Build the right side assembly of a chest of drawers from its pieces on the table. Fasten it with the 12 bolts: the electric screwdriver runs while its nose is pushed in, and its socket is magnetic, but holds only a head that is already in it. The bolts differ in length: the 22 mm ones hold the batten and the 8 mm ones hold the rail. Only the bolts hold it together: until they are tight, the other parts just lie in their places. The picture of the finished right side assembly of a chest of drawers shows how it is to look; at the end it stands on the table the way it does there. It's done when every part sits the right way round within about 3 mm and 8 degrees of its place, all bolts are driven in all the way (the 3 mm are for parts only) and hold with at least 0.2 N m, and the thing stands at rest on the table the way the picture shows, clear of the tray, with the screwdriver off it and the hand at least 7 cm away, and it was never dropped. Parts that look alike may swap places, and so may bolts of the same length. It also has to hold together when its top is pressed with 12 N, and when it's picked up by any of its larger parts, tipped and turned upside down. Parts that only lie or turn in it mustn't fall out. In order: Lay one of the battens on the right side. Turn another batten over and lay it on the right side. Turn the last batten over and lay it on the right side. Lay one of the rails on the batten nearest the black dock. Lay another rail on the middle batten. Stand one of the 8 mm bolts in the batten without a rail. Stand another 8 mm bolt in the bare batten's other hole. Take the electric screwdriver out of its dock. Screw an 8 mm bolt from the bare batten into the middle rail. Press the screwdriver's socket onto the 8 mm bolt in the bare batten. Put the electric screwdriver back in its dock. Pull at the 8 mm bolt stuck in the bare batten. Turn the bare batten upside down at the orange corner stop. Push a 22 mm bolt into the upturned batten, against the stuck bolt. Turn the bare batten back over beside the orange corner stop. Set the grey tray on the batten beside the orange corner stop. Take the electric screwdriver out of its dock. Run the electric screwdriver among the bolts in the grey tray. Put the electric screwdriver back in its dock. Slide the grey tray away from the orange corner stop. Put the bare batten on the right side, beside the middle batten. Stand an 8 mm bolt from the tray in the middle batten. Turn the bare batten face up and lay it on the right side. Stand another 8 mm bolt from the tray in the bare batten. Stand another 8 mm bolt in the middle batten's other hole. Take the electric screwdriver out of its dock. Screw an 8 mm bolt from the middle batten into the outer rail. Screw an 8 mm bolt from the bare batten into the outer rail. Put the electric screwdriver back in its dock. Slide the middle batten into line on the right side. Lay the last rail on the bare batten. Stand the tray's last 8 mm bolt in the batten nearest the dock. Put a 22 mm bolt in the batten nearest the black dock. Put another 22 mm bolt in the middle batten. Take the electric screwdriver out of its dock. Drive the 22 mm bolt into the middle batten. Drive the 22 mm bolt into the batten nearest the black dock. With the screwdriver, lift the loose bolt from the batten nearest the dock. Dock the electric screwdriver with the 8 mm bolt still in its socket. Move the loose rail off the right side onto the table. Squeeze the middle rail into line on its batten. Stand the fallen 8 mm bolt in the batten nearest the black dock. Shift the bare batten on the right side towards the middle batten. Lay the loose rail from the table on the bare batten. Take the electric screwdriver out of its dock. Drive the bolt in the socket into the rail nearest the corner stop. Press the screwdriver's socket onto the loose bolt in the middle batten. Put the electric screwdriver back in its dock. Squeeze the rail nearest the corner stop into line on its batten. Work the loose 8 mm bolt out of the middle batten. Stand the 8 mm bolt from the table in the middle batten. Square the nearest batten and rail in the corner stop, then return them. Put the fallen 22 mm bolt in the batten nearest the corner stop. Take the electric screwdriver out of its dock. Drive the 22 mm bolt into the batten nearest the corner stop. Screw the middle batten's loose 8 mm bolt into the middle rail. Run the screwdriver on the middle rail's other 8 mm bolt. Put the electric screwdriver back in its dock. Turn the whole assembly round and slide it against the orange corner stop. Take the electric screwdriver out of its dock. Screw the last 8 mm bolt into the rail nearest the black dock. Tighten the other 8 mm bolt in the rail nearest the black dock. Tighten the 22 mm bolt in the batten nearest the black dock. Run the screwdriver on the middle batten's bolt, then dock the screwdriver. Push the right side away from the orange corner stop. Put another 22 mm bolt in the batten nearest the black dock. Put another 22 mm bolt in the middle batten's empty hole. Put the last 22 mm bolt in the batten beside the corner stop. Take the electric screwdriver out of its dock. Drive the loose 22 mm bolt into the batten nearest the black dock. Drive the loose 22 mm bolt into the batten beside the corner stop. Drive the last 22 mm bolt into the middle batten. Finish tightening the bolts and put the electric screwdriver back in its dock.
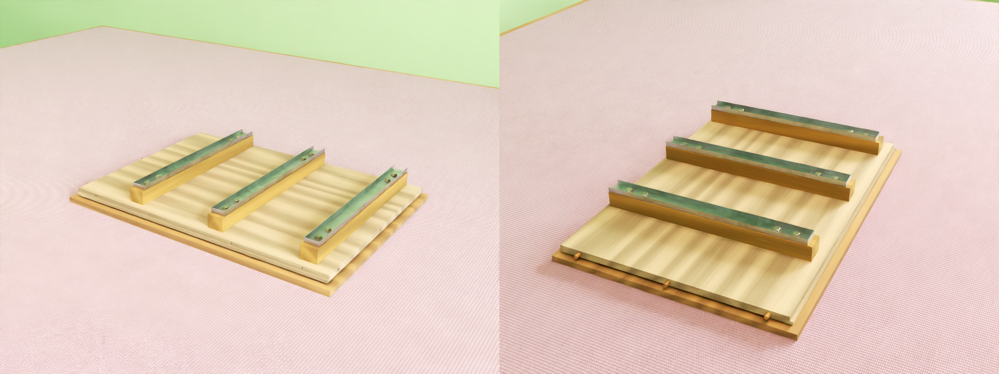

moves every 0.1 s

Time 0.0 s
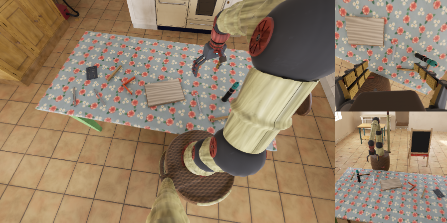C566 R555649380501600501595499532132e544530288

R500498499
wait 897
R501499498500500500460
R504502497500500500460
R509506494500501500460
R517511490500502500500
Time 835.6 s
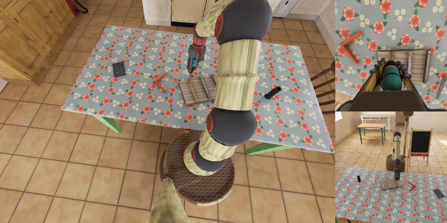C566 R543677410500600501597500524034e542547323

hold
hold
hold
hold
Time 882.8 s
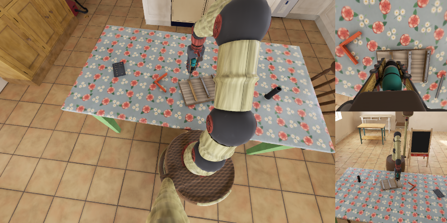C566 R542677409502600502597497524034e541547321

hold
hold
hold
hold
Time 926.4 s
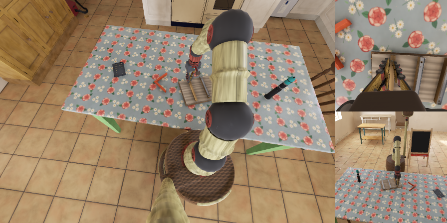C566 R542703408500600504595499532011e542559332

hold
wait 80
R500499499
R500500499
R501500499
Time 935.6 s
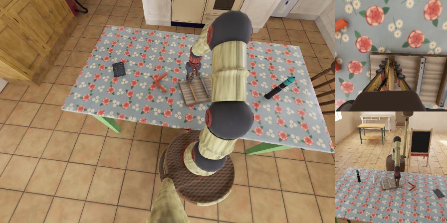C566 R542706408500600504595499531011e542560333

hold
R500498499
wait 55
R500499499
hold
R500500499
R500500499
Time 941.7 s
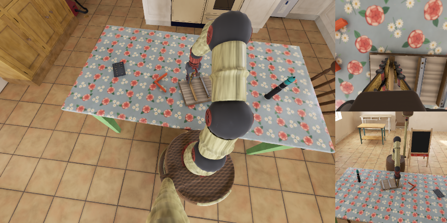C566 R542706408500600504595499531011e542560333

hold
R500498499
hold
hold
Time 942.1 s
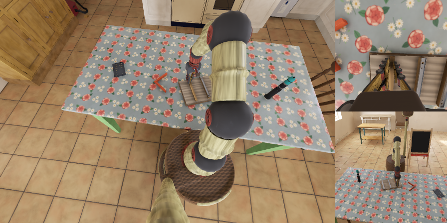C566 R542706408500600504595499531011e542560333

hold
hold
hold
hold
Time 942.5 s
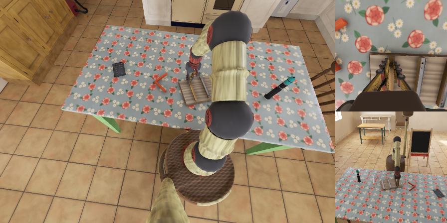C566 R542706408500600504595499531011e542560333

hold
hold
hold
hold
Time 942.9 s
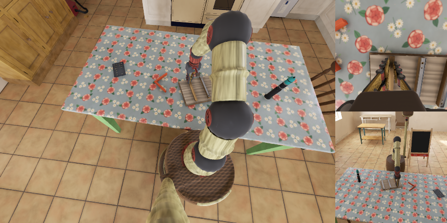C566 R542706408500600504595499531011e542560333

hold
hold
hold
hold
R500498499500500500489
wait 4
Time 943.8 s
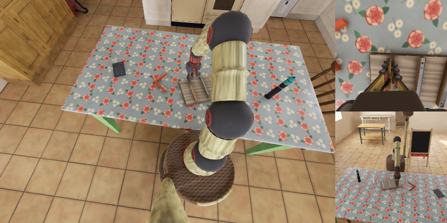C566 R542706408500600504595499531000e542560333

hold
hold
hold
hold
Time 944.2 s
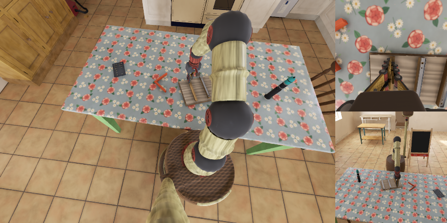C566 R542706408500600504595499531000e542560333

hold
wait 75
R499498499500500500514
R499498499500500500509
hold
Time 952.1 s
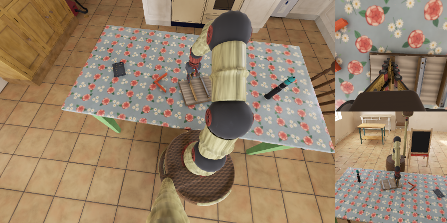C566 R542706408500600504595499531000e542560333

hold
hold
hold
hold
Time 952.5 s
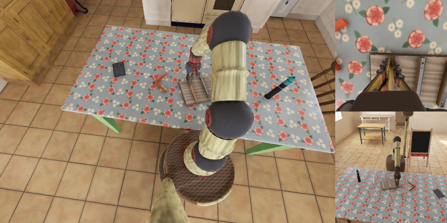C566 R542706408500600504595499531008e542560333

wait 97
R500498499499500500500
hold
R500497499499500499500
R500497499499500499500
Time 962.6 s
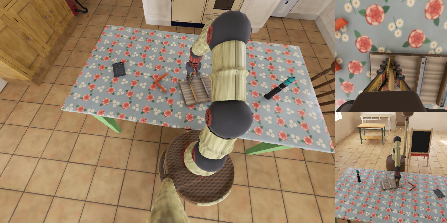C566 R542706408500600503595499531008e542561333

hold
R500499499
hold
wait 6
R500499499
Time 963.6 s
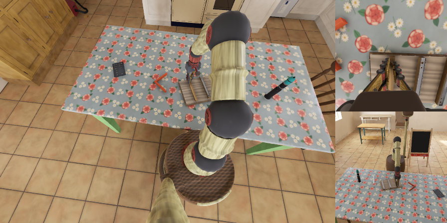C566 R542706408500600502595499531008e542561334

R500500499
hold
R500500499
hold
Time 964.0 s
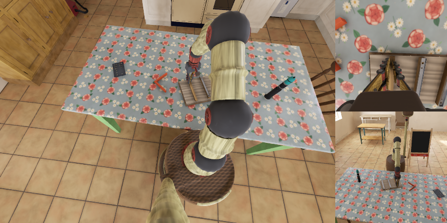C566 R542706408500600502595499531008e542561334

R500500499
hold
R500500499
R500501499
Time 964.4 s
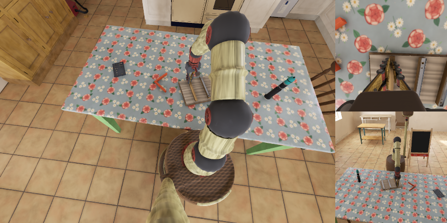C566 R542707408500600502595499531008e542561334

hold
R500498499
hold
hold
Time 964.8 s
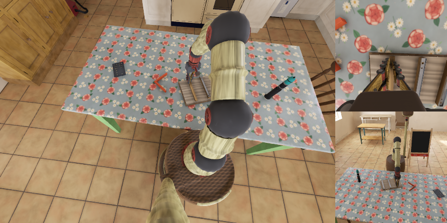C566 R542706408500600502595499531008e542561334

hold
hold
hold
hold
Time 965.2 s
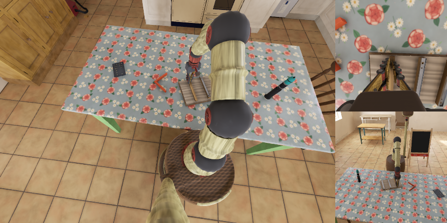C566 R542706408500600502595499531008e542561334

hold
hold
hold
hold
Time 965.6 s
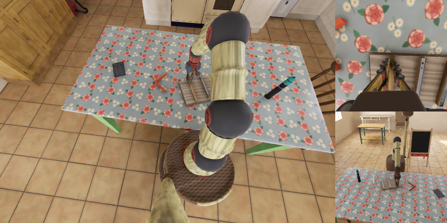C566 R542706408500600502595499531008e542561334

hold
hold
hold
hold
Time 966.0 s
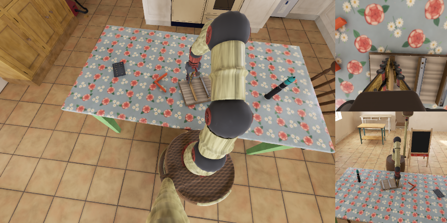C566 R542706408500600502595499531008e542561334

hold
hold
hold
hold
